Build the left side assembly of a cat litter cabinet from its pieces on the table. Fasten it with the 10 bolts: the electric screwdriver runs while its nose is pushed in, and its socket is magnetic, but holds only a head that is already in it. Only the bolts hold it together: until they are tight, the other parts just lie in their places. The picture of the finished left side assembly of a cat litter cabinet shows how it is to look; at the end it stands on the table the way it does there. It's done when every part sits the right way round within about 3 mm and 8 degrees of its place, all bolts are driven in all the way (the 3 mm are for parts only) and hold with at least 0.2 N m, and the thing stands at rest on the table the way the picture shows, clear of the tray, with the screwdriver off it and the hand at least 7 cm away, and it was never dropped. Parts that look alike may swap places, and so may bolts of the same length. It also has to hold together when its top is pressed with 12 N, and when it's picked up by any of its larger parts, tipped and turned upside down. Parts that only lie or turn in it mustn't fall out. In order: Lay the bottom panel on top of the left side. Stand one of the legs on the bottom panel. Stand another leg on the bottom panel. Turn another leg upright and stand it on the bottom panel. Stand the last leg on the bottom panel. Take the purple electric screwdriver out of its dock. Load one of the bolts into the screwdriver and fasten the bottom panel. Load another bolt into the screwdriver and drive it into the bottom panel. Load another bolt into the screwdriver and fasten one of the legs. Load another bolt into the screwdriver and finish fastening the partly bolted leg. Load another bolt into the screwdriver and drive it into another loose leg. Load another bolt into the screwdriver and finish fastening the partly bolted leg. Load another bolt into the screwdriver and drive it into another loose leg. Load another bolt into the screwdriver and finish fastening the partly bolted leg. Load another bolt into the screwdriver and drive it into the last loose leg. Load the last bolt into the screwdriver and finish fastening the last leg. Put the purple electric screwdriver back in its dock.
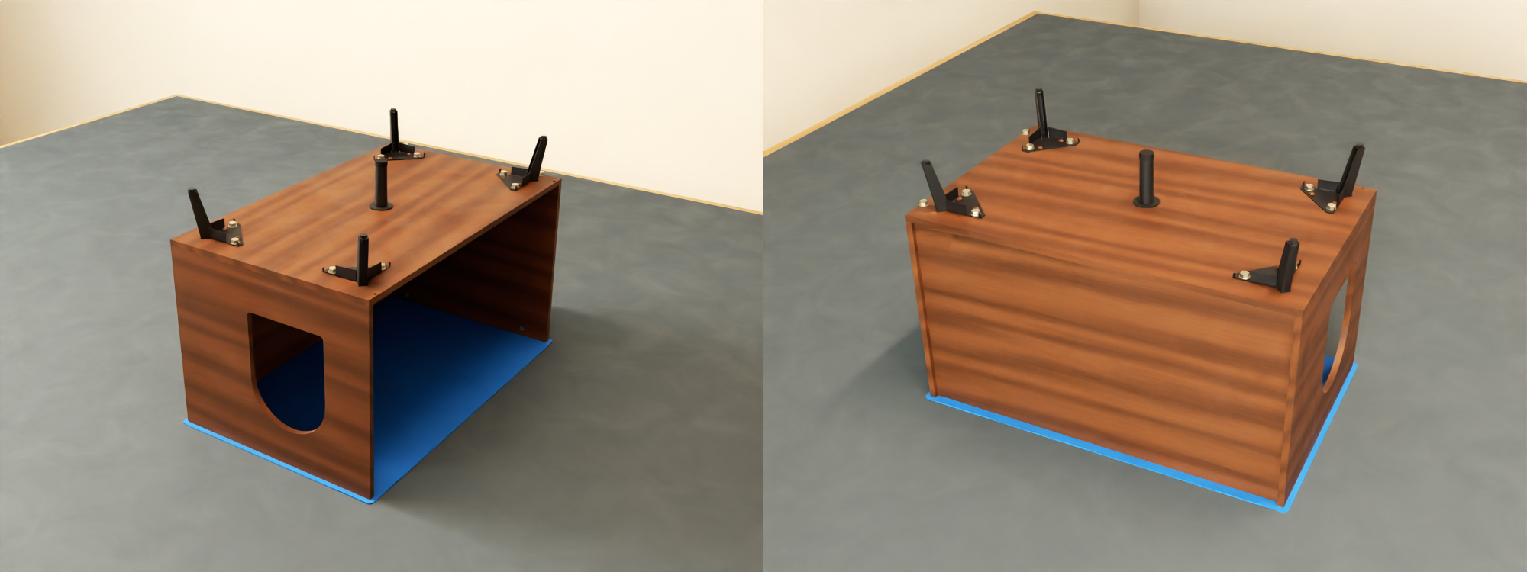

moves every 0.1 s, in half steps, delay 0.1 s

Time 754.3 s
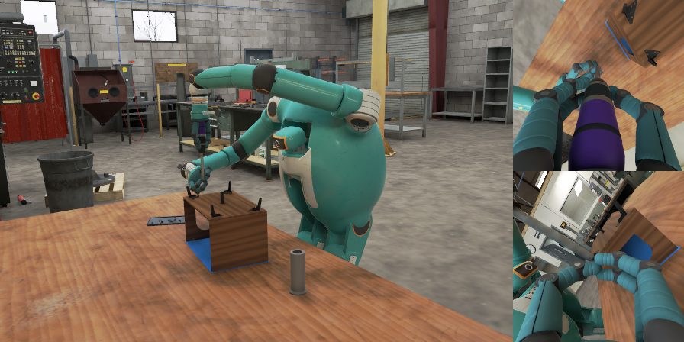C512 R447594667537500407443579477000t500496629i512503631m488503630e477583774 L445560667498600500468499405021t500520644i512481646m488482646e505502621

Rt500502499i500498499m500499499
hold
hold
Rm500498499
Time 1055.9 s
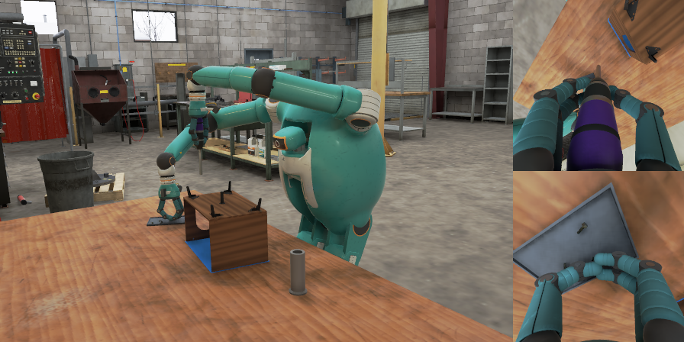C512 R410637686505599489593492464000t500496628i512503631m488503630e444547749 L443556668497600502469501405021t500519644i512481646m488483646e504505622

R500502500t500489502i500511500m500510500
Rt500488503i500511501m500511501
Rt500492501i500508501
hold
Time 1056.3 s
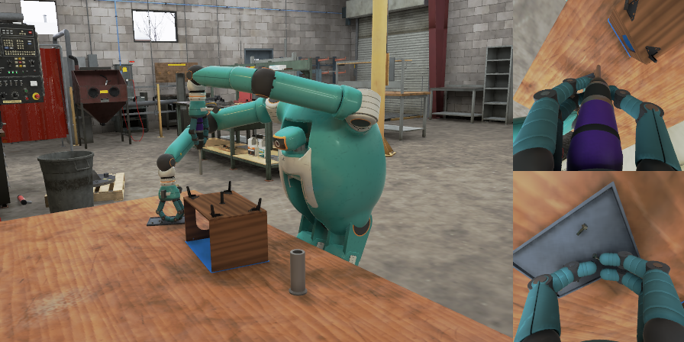C512 R410638686505599489593492464008t500487629i512512630m488511630e444547749 L443556668497600502469501405021t500519644i512481646m488483646e504505622

hold
hold
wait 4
R500492500
R500478500t500502500i500499500m500499500
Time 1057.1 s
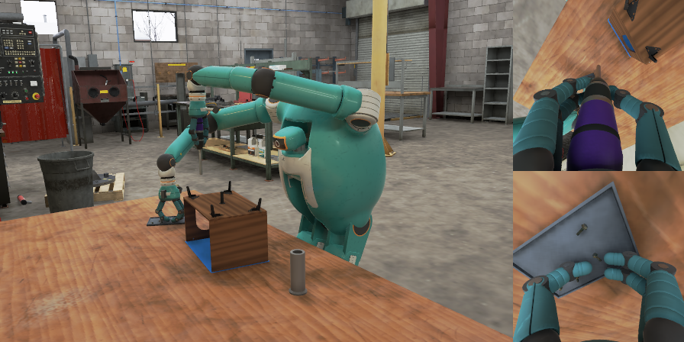C512 R410638686505599489593492464015t500483629i512515631m488515631e444547749 L443556668497600502469501405021t500519644i512481646m488483646e504506622

R501458497
R501438497
R499428498i500499499
R502426499t500503499i500497499m500498499
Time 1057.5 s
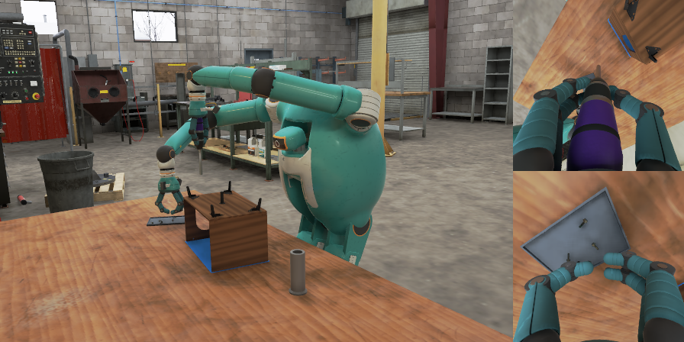C512 R410628686504599489593492464013t500485629i512514631m488514631e444543751 L443556668497600502469501405021t500519644i512481646m488483646e504506622

R502440499t500504498i500496498m500496498
R500456500t500504497m500496498
R500476500t500504498i500497499m500497499
Rm500498499
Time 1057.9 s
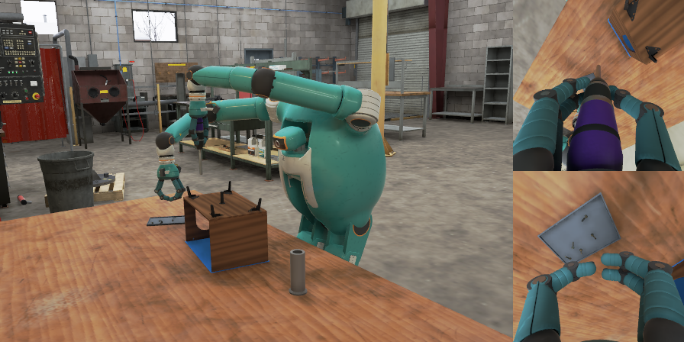C512 R410616686504599489593492464005t500489627i512511629m488511629e444537753 L443556668497600502469501405021t500519644i512481646m488483646e505506622

Rt500502500i500498500m500498500
Rt500497503i500502502m500501502
R500500500i500502502m500502502
hold
hold
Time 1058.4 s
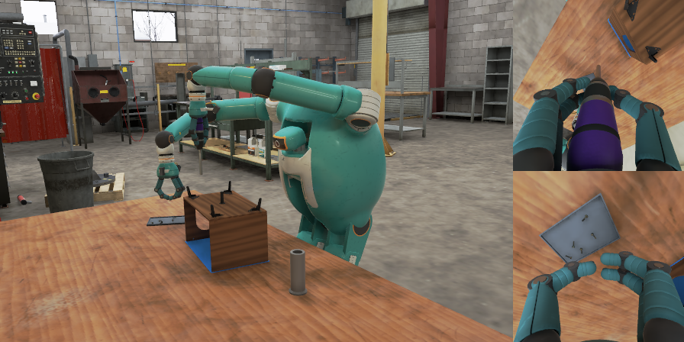C512 R410616686505599489593492465007t500488629i512511631m488511630e444536754 L443556668497600502469501405021t500519644i512481646m488483646e504506622

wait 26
R500502500500502500500
R499508503501512502500
R501520504501524502500
R501536504502530503500
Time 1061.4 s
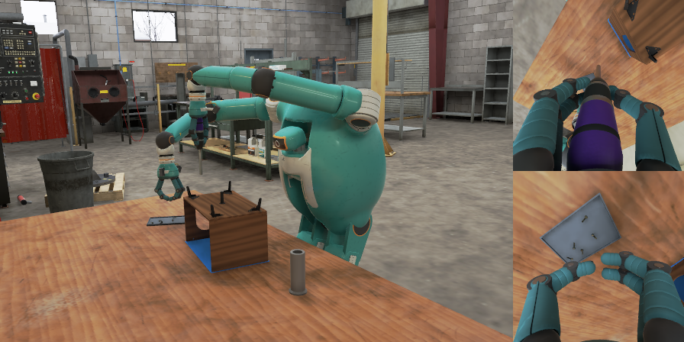C512 R410617686503599490591493459007t500487630i512511631m488511630e444536754 L443556668497600502469501405021t500519644i512481646m488483646e504506622

R501550504502530503500
R501558504502520503500
R498558501501510502500e498522487
R502550499
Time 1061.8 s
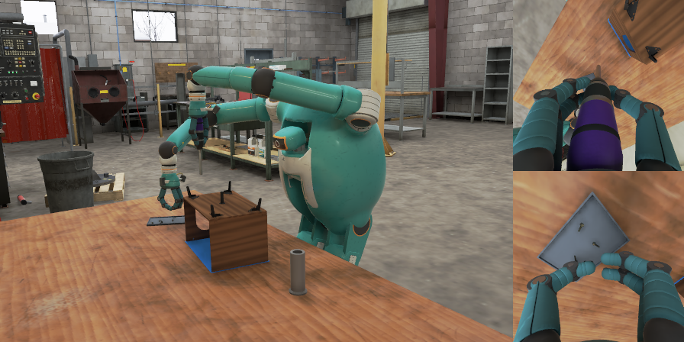C512 R410628687500600491582495443007t500487630i512511631m488511630e444540753 L443556668497600502469501405021t500519644i512481646m488483646e504506622

R501534497
R503518501
hold
R500500500
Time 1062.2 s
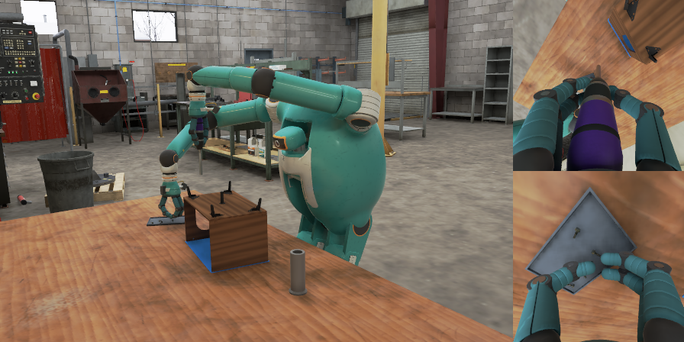C512 R410634687500600491582495443007t500487630i512511631m488511630e444544751 L443556668497600502469501405021t500519644i512481646m488483646e505506622

hold
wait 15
R500502500
R500508500500502500500
R498514501499504498500
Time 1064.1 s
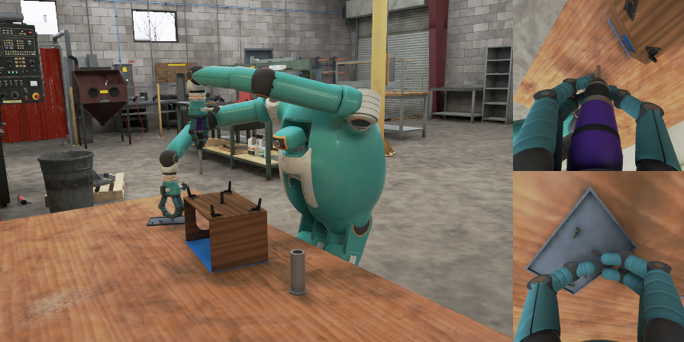C512 R410634687499600491582495443007t500487630i512511631m488511630e444544751 L443556668497600502469501405021t500519644i512481646m488483646e505505622

R498516501
R500514500500502500500
R502512499
R500512500
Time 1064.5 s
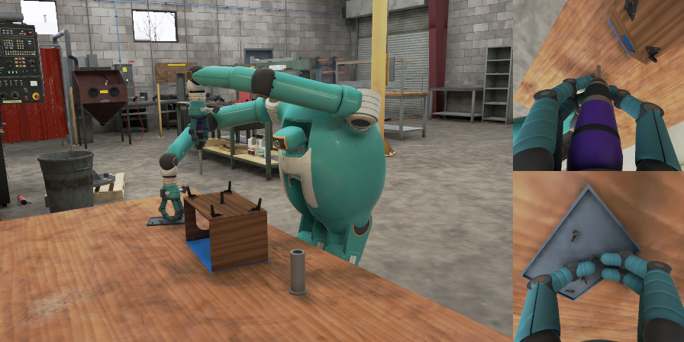C512 R410638687500600491580495441007t500487630i512511631m488511630e444546750 L443556668497600502469501405021t500519644i512481646m488483646e505506622

R500508500
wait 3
Lm500521491
hold
Ri500501501
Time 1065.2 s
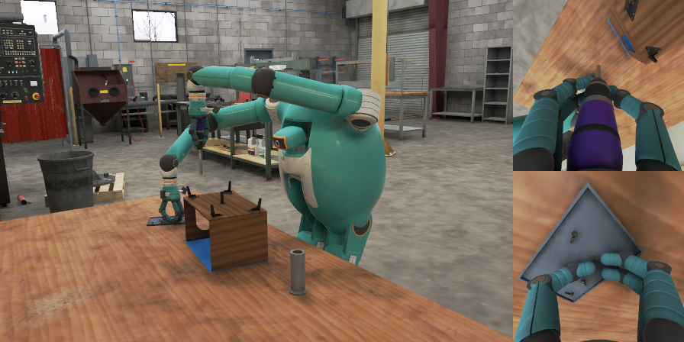C512 R410638687500600491580495441006t500488629i512511630m488511630e444547750 L443556668497600502469501405021t500519644i512481646m488483646e505506622

hold
Rt500501501i500499501m500499500
Rt500501500i500499500
Rt500503499i500498499m500497499
Rt500505497i500496498m500496498
Rt500504498
Rt500503499
Rt500502500i500498500m500498500
